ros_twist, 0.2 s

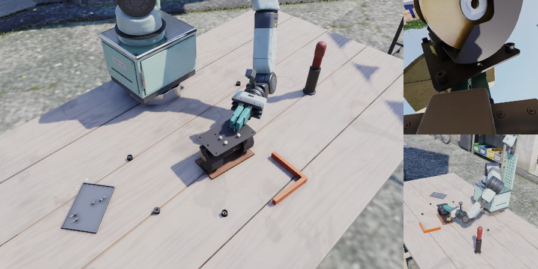R 426 -37 131, 31 -95 3, 95 31 0, 8. Camera 879 -612 814, -51 49 -71, 70 71 -1

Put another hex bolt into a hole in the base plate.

twist: {linear: {x: 0.000, y: 0.002, z: -0.012}, angular: {x: 0.00, y: 0.00, z: 0.00}}
gripper: {position: 0.000}
